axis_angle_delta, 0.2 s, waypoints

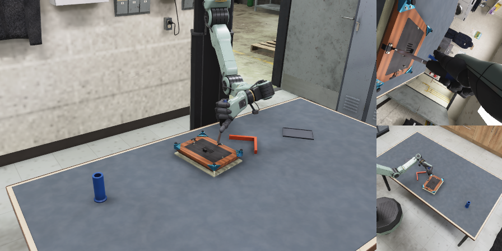R 709 -90 196, -31 -92 -23, 95 -30 -7, 0, tips 81 114 94, 28 39 88, 7 36 72, -16 35 61. Base. Camera 2132 -265 836, -90 5 -44, 5 100 1

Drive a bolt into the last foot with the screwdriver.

position: 0.0 -0.2 0.9; rotation: 0.44 -0.02 0.90 1.1; thumb: -0.2 0.0 0.1; index: 0.0 0.1 -0.8; middle: 0.0 0.5 -0.3; ring: 0.0 0.4 -0.3
base: 0.0 0.0 0.0
